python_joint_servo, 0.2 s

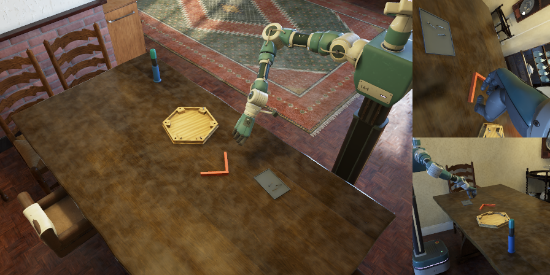R joints 5 79 -39 111 32 -29 18, 445 -362 874, 16 -29 -94, 86 52 -2, 5, tips 17 32 106, 18 61 108, 6 43 74, -10 40 66, -21 39 59. Torso joints 792. Base. Camera 1261 322 2011, -46 -52 -72, -73 68 -2
arm.servo_j([0.080, 1.387, -0.684, 1.937, 0.566, -0.514, 0.307])
arm.gripper.move(0.005)
arm.move_thumb(0.017, 0.032, 0.106)
arm.move_index(0.018, 0.061, 0.108)
arm.move_middle(0.006, 0.043, 0.074)
arm.move_ring(-0.010, 0.040, 0.066)
arm.move_little(-0.021, 0.039, 0.059)
torso.move(0.792)
base.move(0.000, 0.000, 0.000)

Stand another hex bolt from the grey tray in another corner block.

arm.servo_j([0.236, 1.295, -0.769, 1.912, 0.837, -0.553, 0.015])
arm.move_middle(0.006, 0.043, 0.073)
arm.move_ring(-0.010, 0.040, 0.065)
arm.move_little(-0.022, 0.040, 0.059)
